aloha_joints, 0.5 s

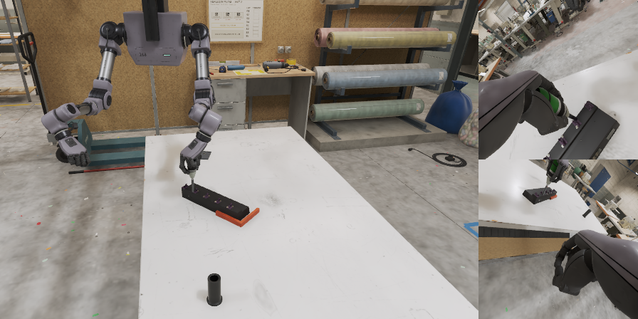R joints 28 6 74 38 -84 -60, 581 -230 145, 0 0 -100, 50 87 0, 0, tips 15 41 108, 21 50 110, 5 43 70, -11 41 62, -27 38 56. L joints 34 6 69 34 -85 -56, 602 247 163, -6 5 -100, -56 82 7, 27, tips 15 -25 124, 22 -67 125, 5 -68 125, -12 -43 56, -28 -40 51. Torso joints 563. Base. Camera 1828 466 831, -89 -1 -45, -3 100 2
[0.585, 0.111, 1.196, 0.586, -1.478, -0.974, 0.28, 0.015, -0.025, 0.124, 0.022, -0.067, 0.125, 0.005, -0.068, 0.125, -0.012, -0.043, 0.056, -0.028, -0.040, 0.051, 0.493, 0.111, 1.285, 0.660, -1.460, -1.052, 0.00, 0.015, 0.041, 0.108, 0.021, 0.050, 0.110, 0.005, 0.043, 0.070, -0.011, 0.041, 0.062, -0.027, 0.038, 0.056, 0.563, 0.000, 0.000, 0.000]

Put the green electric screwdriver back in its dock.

[0.605, 0.092, 1.180, 0.543, -1.493, -0.966, 0.13, 0.016, -0.056, 0.113, 0.022, -0.051, 0.120, 0.004, -0.051, 0.118, -0.012, -0.042, 0.056, -0.027, -0.040, 0.051, 0.494, 0.112, 1.285, 0.660, -1.461, -1.052, 0.00, 0.015, 0.043, 0.107, 0.021, 0.048, 0.108, 0.005, 0.044, 0.070, -0.011, 0.041, 0.062, -0.027, 0.038, 0.056, 0.563, 0.000, 0.000, 0.000]
